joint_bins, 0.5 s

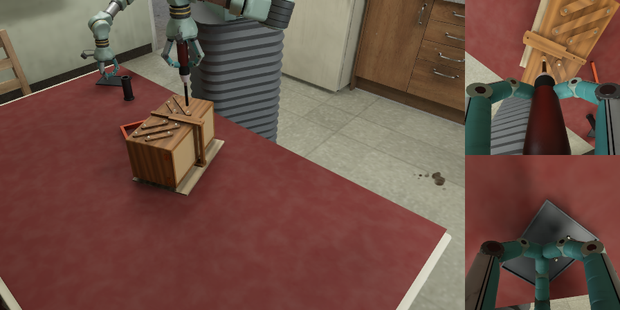R joints 74 34 -101 74 -116 73 -42, 569 -220 27, 5 9 -99, -44 -89 -10, 0, tips 0 -7 132, 7 4 132, -7 3 132. L joints 128 82 -110 109 -130 133 -12, 365 484 344, 0 2 -100, 99 17 1, 25, tips 0 23 132, 18 -9 131, -17 -8 131. Torso joints 401. Base. Camera 634 1547 835, -29 -74 -61, -93 37 -1

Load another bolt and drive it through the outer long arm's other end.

135 129 130 135 132 138 134 0 128 128 128 128 128 128 128 128 128 117 108 137 136 139 116 164 19 128 128 128 128 128 128 128 128 128 128 128 128 128
